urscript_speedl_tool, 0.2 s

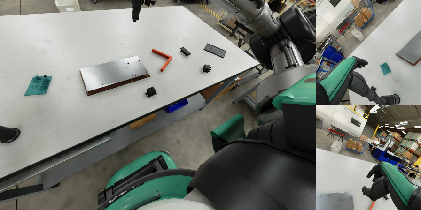R -47 131 386, -24 86 44, 2 -45 89, 17, tips 15 25 123, 16 70 124, 6 43 74, -10 40 66, -21 39 59. L -426 89 152, 0 100 1, 32 1 -95, 96, tips 15 12 123, 21 -106 124, 4 -106 125, -13 -107 122, -28 -104 102. Base. Head -30 47. Camera 406, 11 86 50, 99 -13 0

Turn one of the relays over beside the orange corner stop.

speedl(in_tool([-0.060, -0.097, 0.053, 0.24, -0.41, 0.55]), a=5) # right
rq_move(179) # right
set_thumb([0.000, 0.000, 0.000]) # right
set_index([0.000, 0.000, 0.000]) # right
set_middle([0.000, 0.000, 0.000]) # right
set_ring([0.000, 0.000, 0.000]) # right
set_little([0.000, 0.000, 0.000]) # right
speedl(in_tool([-0.158, 0.074, 0.067, -0.01, -0.01, 0.17]), a=5) # left
rq_move(0) # left
set_thumb([0.000, 0.000, 0.000]) # left
set_index([0.000, 0.000, 0.000]) # left
set_middle([0.000, 0.000, 0.000]) # left
set_ring([0.000, 0.000, 0.000]) # left
set_little([0.000, 0.000, 0.000]) # left
set_base([0.000, 0.000, 0.00])
set_head([0.00, 0.00])
